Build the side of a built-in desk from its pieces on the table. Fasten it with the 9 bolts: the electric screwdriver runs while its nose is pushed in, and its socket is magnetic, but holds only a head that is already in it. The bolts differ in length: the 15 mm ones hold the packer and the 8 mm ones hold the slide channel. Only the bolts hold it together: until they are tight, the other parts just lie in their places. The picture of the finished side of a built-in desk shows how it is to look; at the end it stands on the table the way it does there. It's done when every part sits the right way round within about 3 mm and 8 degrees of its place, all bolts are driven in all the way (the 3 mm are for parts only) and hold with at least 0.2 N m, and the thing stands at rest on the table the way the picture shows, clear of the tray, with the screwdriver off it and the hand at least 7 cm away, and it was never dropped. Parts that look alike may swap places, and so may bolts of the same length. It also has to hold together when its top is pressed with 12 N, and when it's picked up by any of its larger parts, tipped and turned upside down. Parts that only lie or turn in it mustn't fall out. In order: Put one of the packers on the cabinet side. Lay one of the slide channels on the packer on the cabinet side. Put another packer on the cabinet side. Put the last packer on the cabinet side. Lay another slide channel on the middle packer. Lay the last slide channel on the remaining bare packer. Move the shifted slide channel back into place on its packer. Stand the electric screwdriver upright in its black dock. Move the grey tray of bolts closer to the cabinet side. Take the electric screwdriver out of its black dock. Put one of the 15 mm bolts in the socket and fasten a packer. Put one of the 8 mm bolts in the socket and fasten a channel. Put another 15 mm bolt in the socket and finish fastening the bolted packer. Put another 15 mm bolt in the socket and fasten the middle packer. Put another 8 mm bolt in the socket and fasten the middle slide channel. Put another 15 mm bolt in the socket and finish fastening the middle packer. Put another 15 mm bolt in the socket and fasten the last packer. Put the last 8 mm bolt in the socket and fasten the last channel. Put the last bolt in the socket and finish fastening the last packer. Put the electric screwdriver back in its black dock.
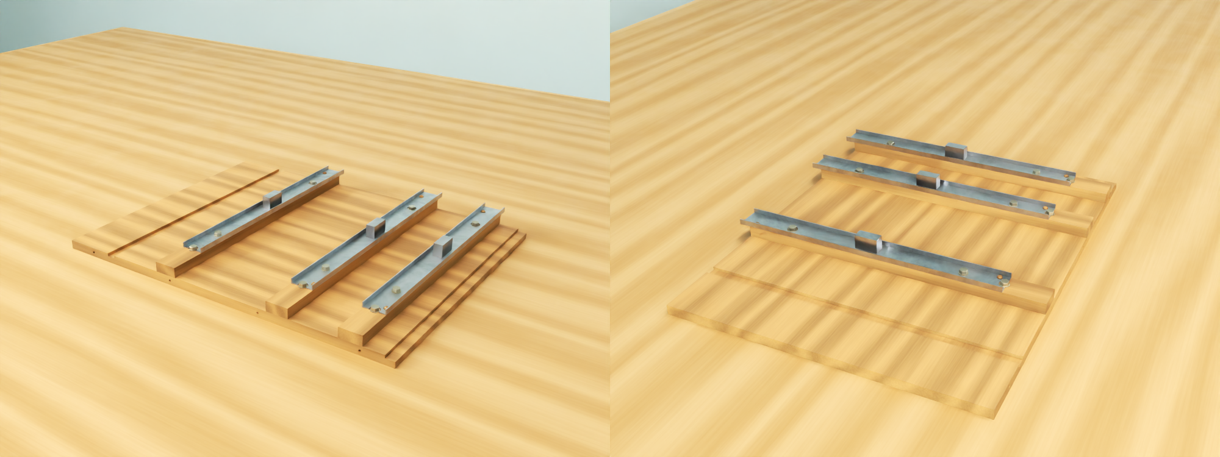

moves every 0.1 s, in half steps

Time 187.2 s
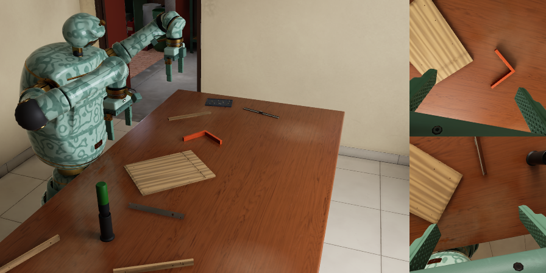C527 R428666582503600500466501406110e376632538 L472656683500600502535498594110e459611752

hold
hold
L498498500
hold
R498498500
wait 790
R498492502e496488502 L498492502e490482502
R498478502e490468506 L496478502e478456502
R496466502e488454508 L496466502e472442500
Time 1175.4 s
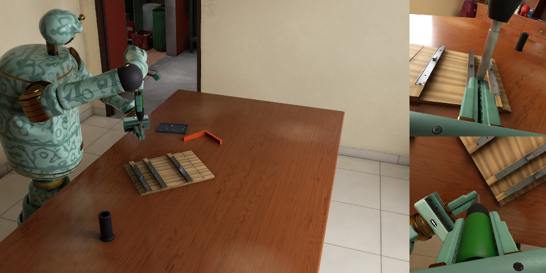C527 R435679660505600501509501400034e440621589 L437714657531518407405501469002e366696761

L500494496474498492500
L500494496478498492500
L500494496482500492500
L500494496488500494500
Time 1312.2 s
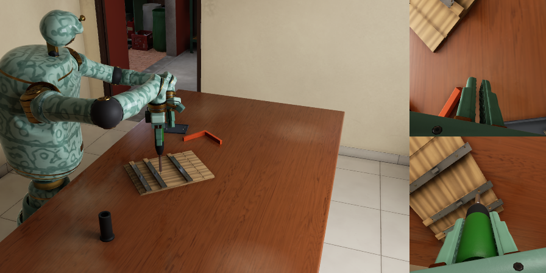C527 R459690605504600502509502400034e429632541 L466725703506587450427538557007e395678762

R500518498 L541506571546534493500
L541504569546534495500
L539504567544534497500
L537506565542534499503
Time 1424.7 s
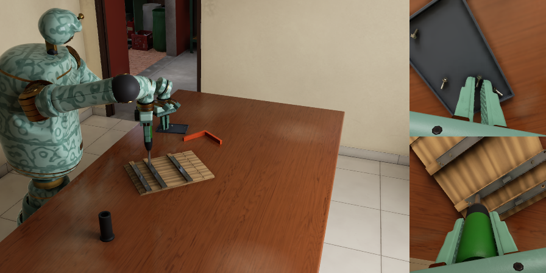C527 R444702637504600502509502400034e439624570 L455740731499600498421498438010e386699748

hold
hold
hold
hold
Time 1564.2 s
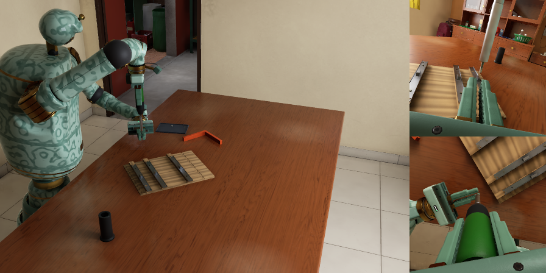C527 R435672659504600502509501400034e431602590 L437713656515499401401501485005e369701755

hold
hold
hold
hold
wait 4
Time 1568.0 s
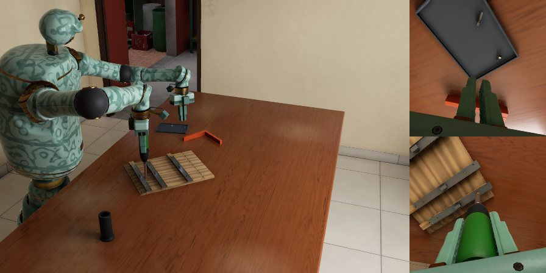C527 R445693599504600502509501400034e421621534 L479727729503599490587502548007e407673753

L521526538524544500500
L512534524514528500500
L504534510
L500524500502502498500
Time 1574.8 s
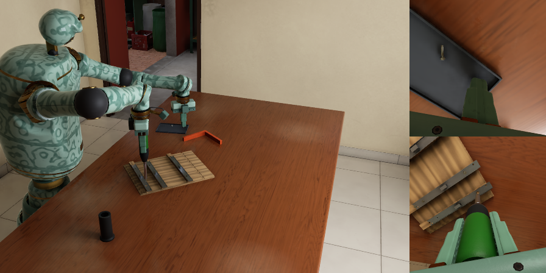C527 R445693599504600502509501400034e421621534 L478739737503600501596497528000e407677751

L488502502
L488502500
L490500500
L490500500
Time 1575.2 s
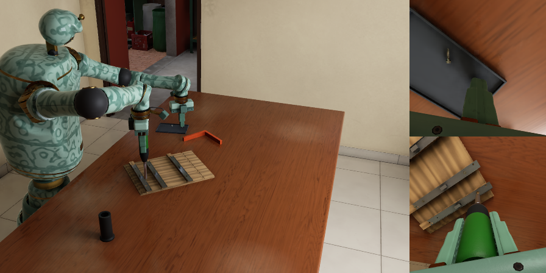C527 R445693599504600502509501400034e421621534 L476739737503600501596497528000e405678753

hold
hold
hold
hold
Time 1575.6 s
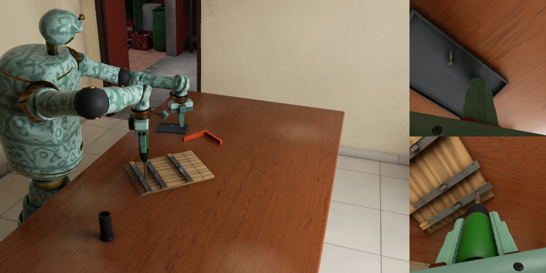C527 R445693599504600502509501400034e421621534 L476739737502600501596497528000e404678753

Le500510494
hold
L498500500
hold
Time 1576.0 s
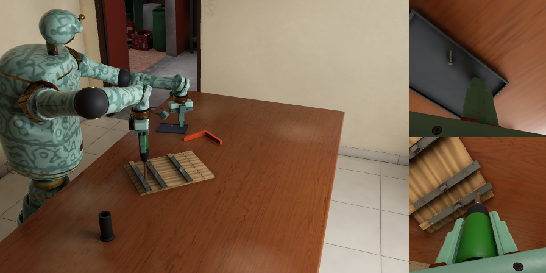C527 R445693599504600502509501400034e421621534 L476739737502600501596497528000e404679753

hold
L498498500
L498494500
L498490500
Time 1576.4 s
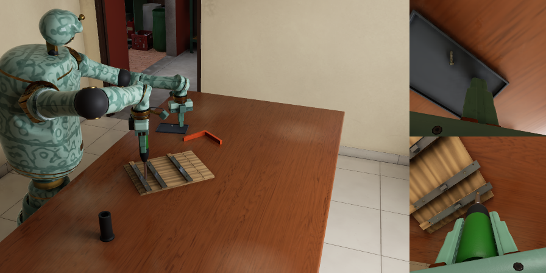C527 R445693599504600502509501400034e421621534 L475738737502600501596498528000e404679753

L500486500500500500514
L504484494500500500507
L508482488
L510486482500500500505
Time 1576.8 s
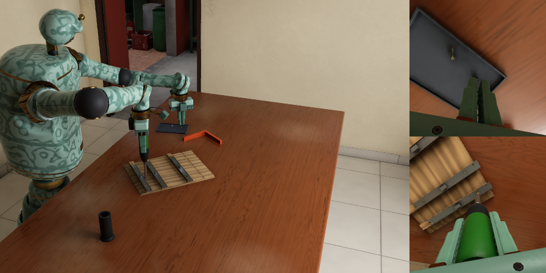C527 R445693599504600502509501400034e421621534 L476735736502600501596498528004e405678753

L510490482
L506496488
L502498496
hold
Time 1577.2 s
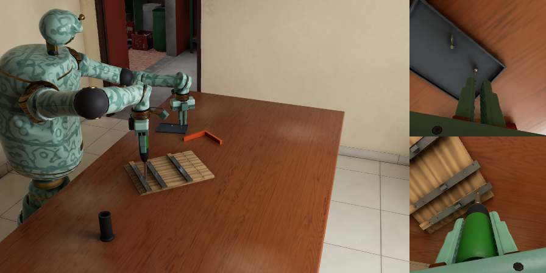C527 R445693599504600502509501400034e421621534 L478734733502600501596498528009e407677751

hold
hold
hold
hold
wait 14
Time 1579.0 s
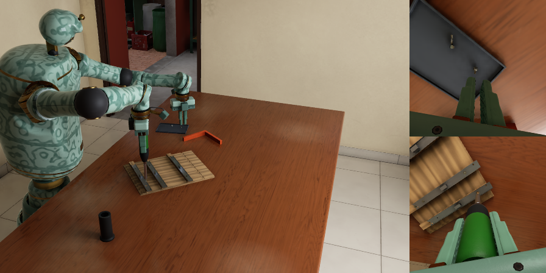C527 R445693599504600502509501400034e421621534 L478734733502600501596498528009e407677751

hold
hold
hold
hold
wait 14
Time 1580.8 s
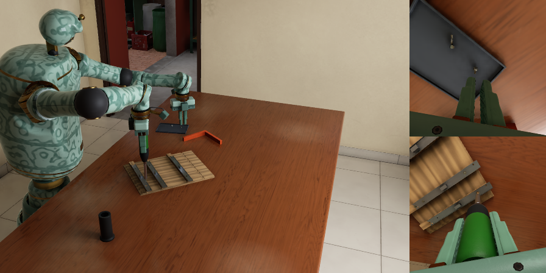C527 R445693599504600502509501400034e421621534 L478734733502600501596498528009e407677751

hold
hold
hold
hold
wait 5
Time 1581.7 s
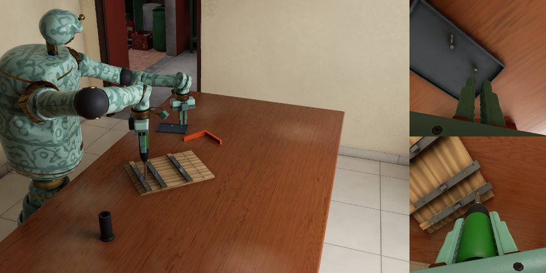C527 R445693599504600502509501400034e421621534 L478734733502600501596498528009e407677751

hold
hold
hold
hold
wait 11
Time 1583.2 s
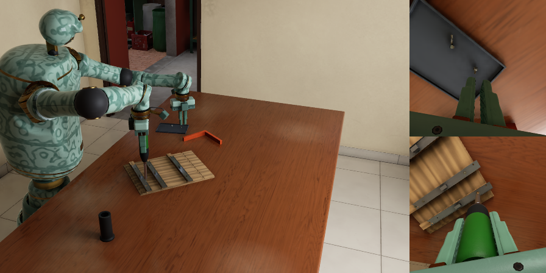C527 R445693599504600502509501400034e421621534 L478734733502600501596498528009e407677751

hold
hold
hold
hold
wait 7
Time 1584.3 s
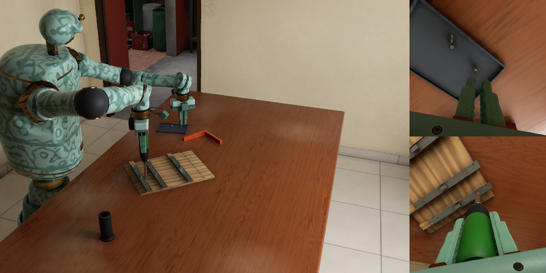C527 R445693599504600502509501400034e421621534 L478734733502600501596498528009e407677751

hold
hold
hold
hold
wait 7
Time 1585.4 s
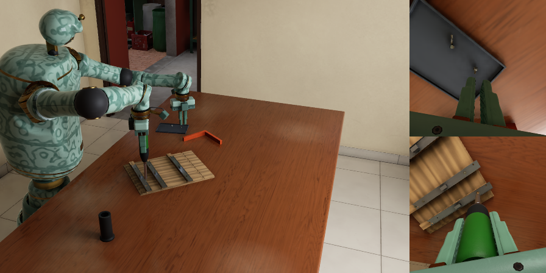C527 R445693599504600502509501400034e421621534 L478734733502600501596498528009e407677751

hold
hold
hold
hold
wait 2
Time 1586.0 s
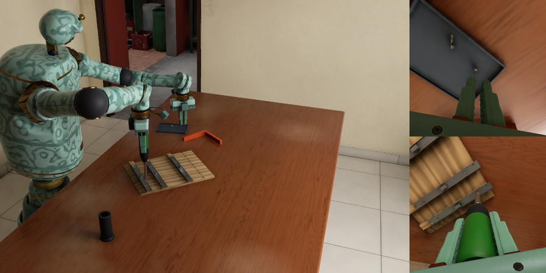C527 R445693599504600502509501400034e421621534 L478734733502600501596498528009e407677751

hold
hold
hold
hold
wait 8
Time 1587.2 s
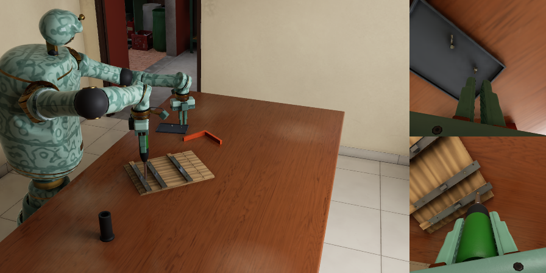C527 R445693599504600502509501400034e421621534 L478734733502600501596498528009e407677751

hold
hold
hold
hold
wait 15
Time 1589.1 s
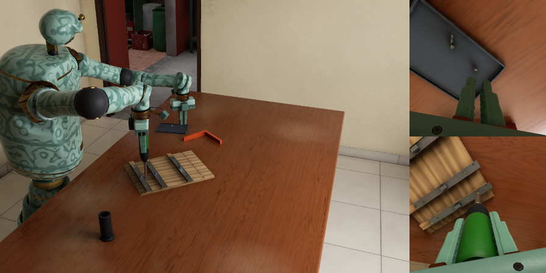C527 R445693599504600502509501400034e421621534 L478734733502600501596498528009e407677751

hold
hold
hold
hold
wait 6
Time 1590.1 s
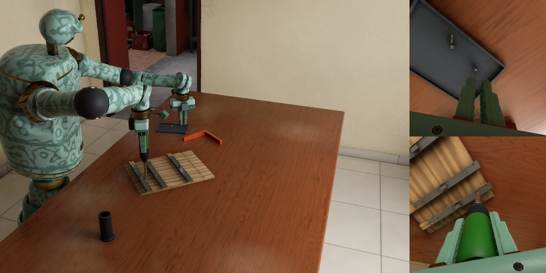C527 R445693599504600502509501400034e421621534 L478734733502600501596498528009e407677751

hold
hold
hold
hold
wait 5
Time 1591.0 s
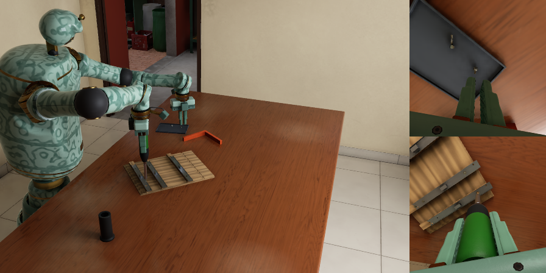C527 R445693599504600502509501400034e421621534 L478734733502600501596498528009e407677751

hold
hold
hold
hold
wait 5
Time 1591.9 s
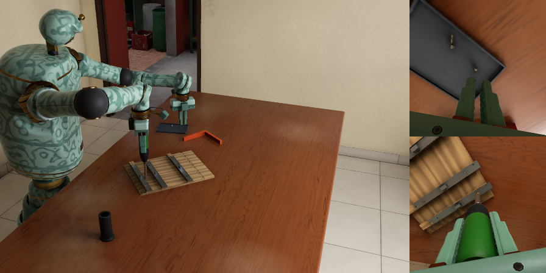C527 R445693599504600502509501400034e421621534 L478734733502600501596498528009e407677751

hold
hold
hold
hold
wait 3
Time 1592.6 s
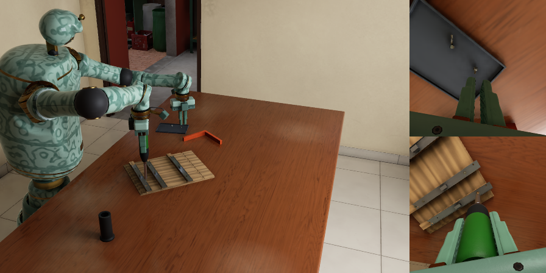C527 R445693599504600502509501400034e421621534 L478734733502600501596498528009e407677751

hold
hold
hold
hold
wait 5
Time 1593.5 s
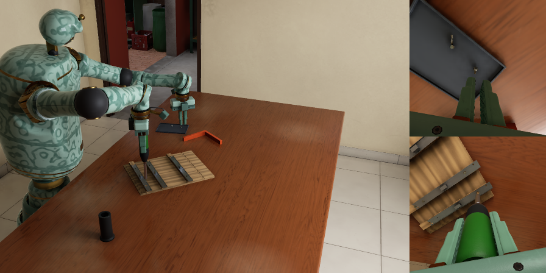C527 R445693599504600502509501400034e421621534 L478734733502600501596498528009e407677751

hold
hold
hold
hold
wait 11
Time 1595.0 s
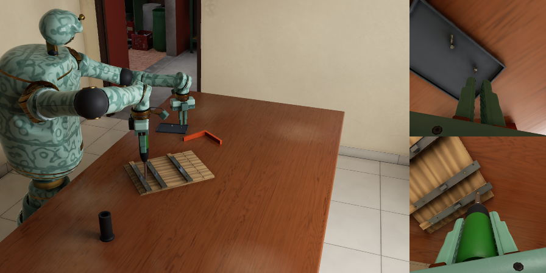C527 R445693599504600502509501400034e421621534 L478734733502600501596498528009e407677751

hold
hold
hold
hold
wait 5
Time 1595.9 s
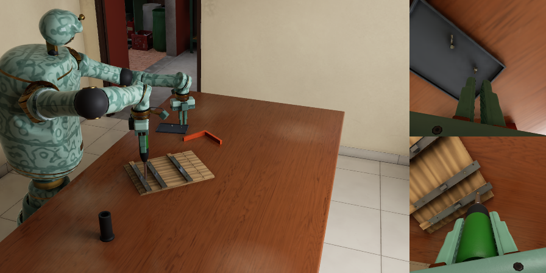C527 R445693599504600502509501400034e421621534 L478734733502600501596498528009e407677751

hold
hold
hold
hold
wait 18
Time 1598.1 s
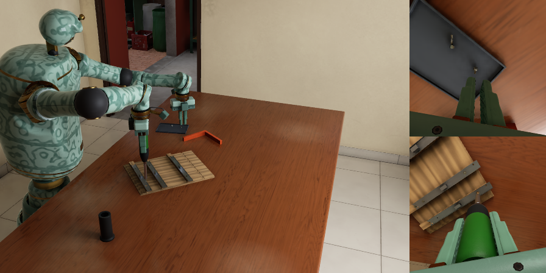C527 R445693599504600502509501400034e421621534 L478734733502600501596498528009e407677751

hold
hold
hold
hold
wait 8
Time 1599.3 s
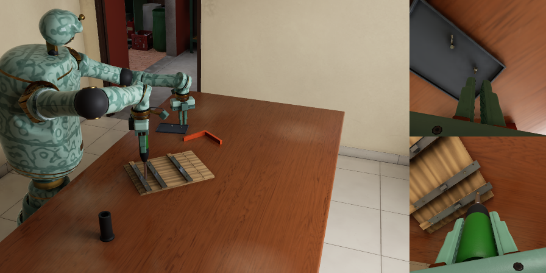C527 R445693599504600502509501400034e421621534 L478734733502600501596498528009e407677751

hold
hold
hold
hold
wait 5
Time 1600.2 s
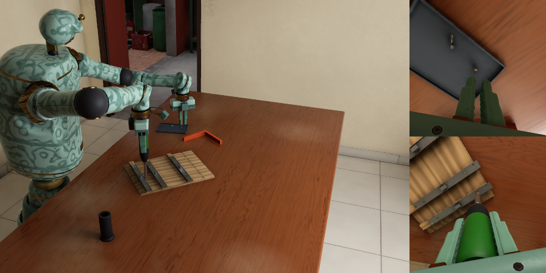C527 R445693599504600502509501400034e421621534 L478734733502600501596498528009e407677751

hold
hold
hold
hold
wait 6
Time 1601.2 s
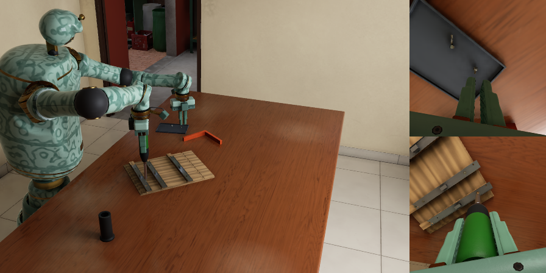C527 R445693599504600502509501400034e421621534 L478734733502600501596498528009e407677751

hold
hold
hold
hold
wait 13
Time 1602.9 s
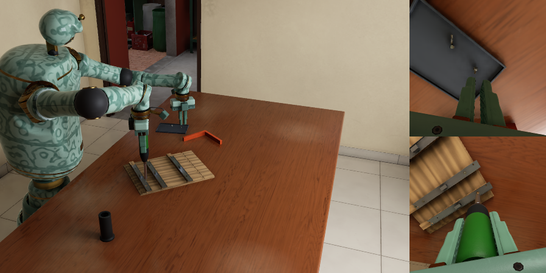C527 R445693599504600502509501400034e421621534 L478734733502600501596498528009e407677751

hold
hold
L498500500
R500502500 L498504500500496500500
R500506500 L496508500500492500500
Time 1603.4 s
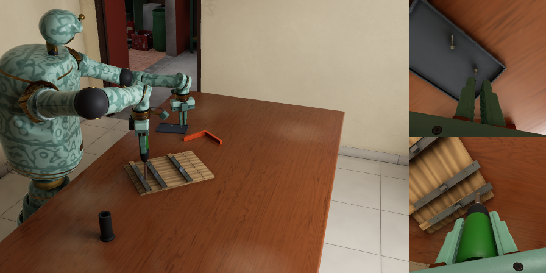C527 R445694599504600502509501400034e421621534 L478735734502600501595498530009e407677751

R498508500 L494512500500490500500
R498508500 L494514500500492500500
R498508500 L496512500502494500500
R500506498 L498510500
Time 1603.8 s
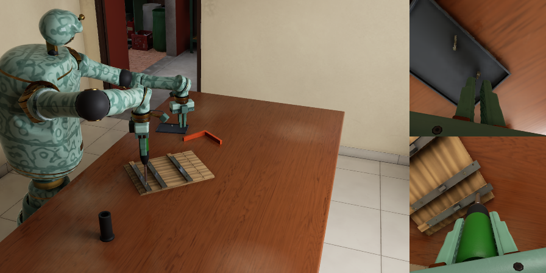C527 R445696599504600502509501400034e422623534 L477738734502600502594498535009e406679751

R498504498 L498508500500496500500
R498502500 L498508500
R498500502 L498506500
R500500502 L498504500500498500500
